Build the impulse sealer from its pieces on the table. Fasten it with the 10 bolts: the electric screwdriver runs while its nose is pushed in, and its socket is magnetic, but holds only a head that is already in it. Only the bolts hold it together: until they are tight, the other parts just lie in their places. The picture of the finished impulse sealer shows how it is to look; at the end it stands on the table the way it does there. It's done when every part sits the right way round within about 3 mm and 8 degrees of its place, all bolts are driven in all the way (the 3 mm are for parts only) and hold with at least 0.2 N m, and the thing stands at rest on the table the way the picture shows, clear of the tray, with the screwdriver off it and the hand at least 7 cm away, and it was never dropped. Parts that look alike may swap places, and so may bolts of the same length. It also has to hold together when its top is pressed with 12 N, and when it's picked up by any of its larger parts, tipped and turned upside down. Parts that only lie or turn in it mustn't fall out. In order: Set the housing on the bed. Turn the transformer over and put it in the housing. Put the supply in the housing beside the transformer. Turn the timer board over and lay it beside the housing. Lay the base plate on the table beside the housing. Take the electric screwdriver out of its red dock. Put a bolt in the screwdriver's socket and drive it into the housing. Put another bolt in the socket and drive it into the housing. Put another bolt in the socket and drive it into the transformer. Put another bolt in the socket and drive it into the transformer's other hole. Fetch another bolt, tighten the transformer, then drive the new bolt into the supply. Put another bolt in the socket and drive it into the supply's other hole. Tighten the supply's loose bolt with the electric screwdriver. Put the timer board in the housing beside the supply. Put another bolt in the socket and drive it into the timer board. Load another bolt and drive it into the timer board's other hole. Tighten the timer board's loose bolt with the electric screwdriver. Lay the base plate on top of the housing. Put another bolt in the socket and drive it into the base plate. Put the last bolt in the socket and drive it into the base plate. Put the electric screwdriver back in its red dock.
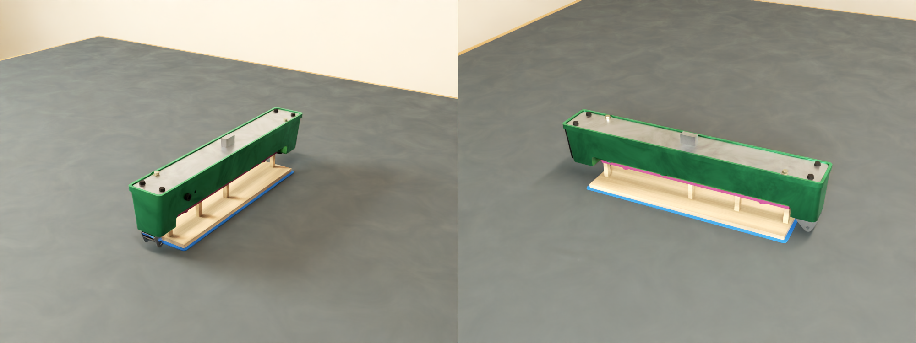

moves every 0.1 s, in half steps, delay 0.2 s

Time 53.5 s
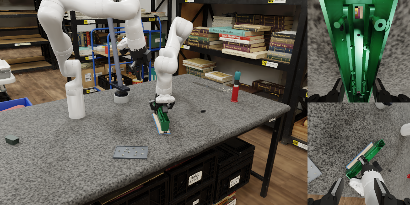C522 R489585533514591538549460578056e400518514 L511646562495591542401501487045e537540596

L500504500
L501504503
L503504503
L500504504
L498504506
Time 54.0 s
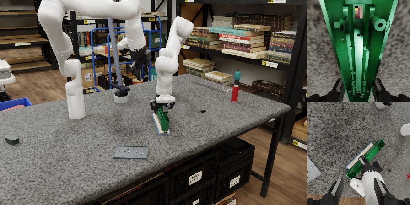C522 R489585533514591538549460578056e400518514 L511646562494591542401500487045e538539596

L494506504
L492506503
hold
L492508503
hold
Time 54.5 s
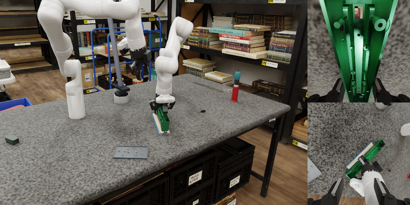C522 R489585533514591538549460578056e400518514 L511646562495591542401501487045e538539596

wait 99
L493508501
hold
hold
hold
hold
hold
hold
hold
hold
hold
hold
hold
L496504500
L500502500
hold
L502502501
hold
hold
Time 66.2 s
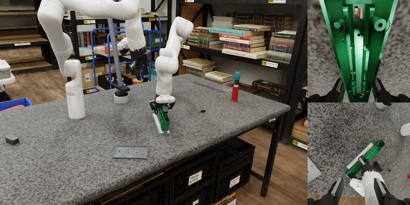C522 R489585533514591538549460578056e400518514 L511646562494591542401500487045e538539596

L504502500
hold
L506502500
L506502500
L506504500
hold
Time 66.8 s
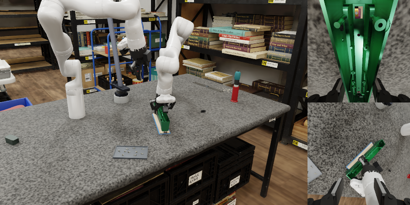C522 R489585533514591538549460578056e400518514 L512646562494591542401499486045e539539596

L502504501
hold
L500506500
hold
hold
L500506500
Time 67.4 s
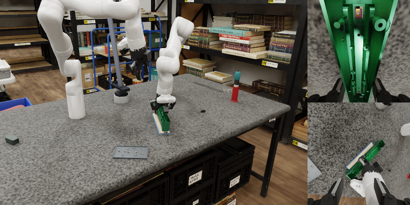C522 R489585533514591538549460578056e400518514 L512646562494591542401500486045e539539596

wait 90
L500504500
L500502500503500499500
L501500498
hold
L502502496
L503500499
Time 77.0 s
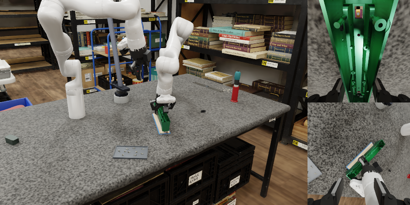C522 R489585533514591538549460578056e400518514 L512646562494590542401500486045e538540595

L503498499500502500500
hold
L504500500
hold
hold
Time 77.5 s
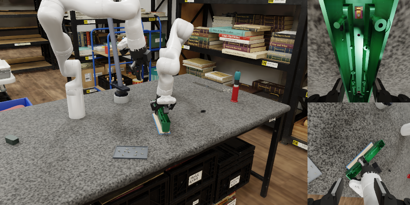C522 R489585533514591538549460578056e400518514 L512646561494590543401500486045e538541595

L503500499
L500500500
L498500499
hold
L498500499
L500502500
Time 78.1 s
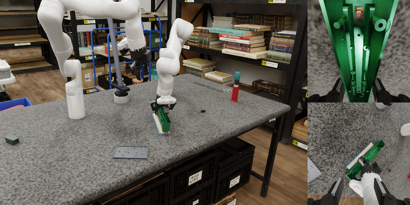C522 R489585533514591538549460578056e400518514 L512646561494590544401500486045e538541595

hold
L502504501
hold
hold
hold
hold
hold
hold
hold
hold
hold
hold
hold
hold
hold
hold
hold
hold
hold
hold
hold
hold
hold
hold
hold
hold
hold
hold
hold
hold
hold
hold
hold
hold
hold
hold
hold
hold
hold
hold
hold
hold
hold
hold
hold
hold
hold
hold
hold
hold
L502502501
hold
L501502503
hold
hold
hold
hold
hold
hold
hold
hold
hold
hold
hold
hold
hold
hold
hold
hold
hold
hold
hold
hold
hold
hold
hold
L499502502
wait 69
R496502500499502502500
R487506499498506504500
R473510498499514508503
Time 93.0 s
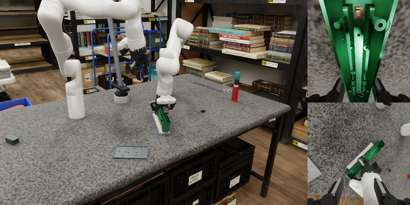C522 R489585533514591538549460578056e400518514 L512646561494590543401500486045e538541595

R455518495501524513503
R438524492501532518495 L499502502500500500514
R426530491501540524500 L499502502500500500504
R419532493502546527492 L499496502500500500515
R414532493502548527500 L500482500
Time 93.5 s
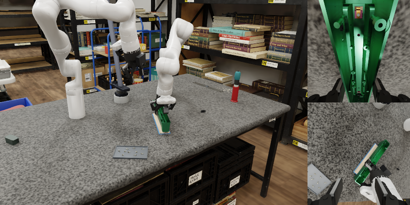C522 R480589532511593536565466568059e394514518 L512646561494590543401500486045e538541595

R413532491500548526500 L501462498
R414532493499546528500 L501452498
R417534492499546528500 L500456500
R417532492498546525503 L498466499
R415532491497546524500 L498482499
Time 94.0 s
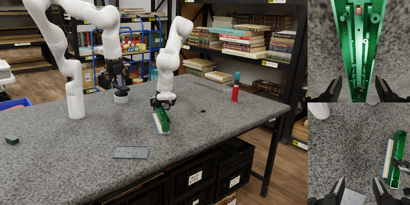C522 R458598530503594533593486533051e383506529 L512640562494590543401500486060e538538597

R415534491496546526500 L500494500
R414534493494548526495 L500498500
R415534491492548525500
R415532491492546525500
R416532489492546525505
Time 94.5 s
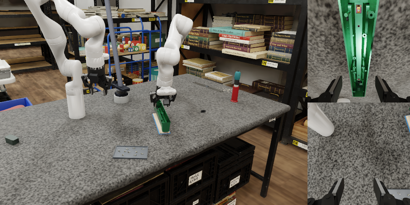C522 R435607528495595531599509489054e378500540 L512635562494590543401500486060e538536598

R416534489490548524515
R417534492491548522500
R417532492488546523500
R418534490488546523491
R418534490486546523500
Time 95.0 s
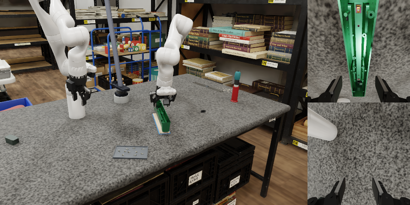C522 R413616525487595528580527447058e376496548 L512635562494590543401500486060e538536598

R415532491486546523500
R415532491485546522500
R415532491485546522500
R417532492483546521500
R419530493483546521500
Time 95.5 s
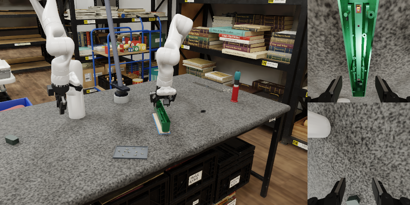C522 R390626523478594525544532416049e376495550 L512635562494590543401500486060e538536598

R417530492483546521500
R417532492480546522500
R417534492480546522500
R418534490479544520500
R419532491479542520500
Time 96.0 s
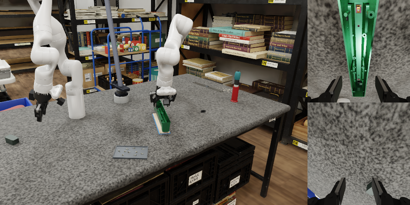C522 R367634521470593522497522403049e375497547 L512635562494590543401500486060e538536598

R429530493482538518500
R445524493486530514500
R464516494490518509500
R480508496493510506500
hold
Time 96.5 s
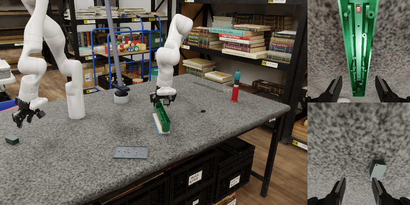C522 R348642519464591520459504409049e374500540 L512635562494590543401500486060e538536598

hold
hold
hold
hold
hold
